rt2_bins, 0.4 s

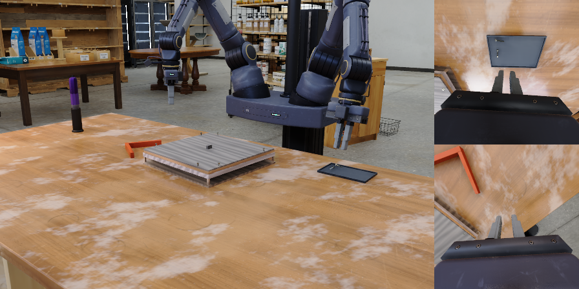R 444 -250 147, 3 0 -100, -64 -77 -2, 21. L 416 437 88, 23 -3 -97, 8 100 -1, 13. Base. Camera 1568 932 431, -74 -62 -27, -64 76 0

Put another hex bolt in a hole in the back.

0 128 128 128 128 128 128 205 119 141 127 129 129 132 225 128 128 128
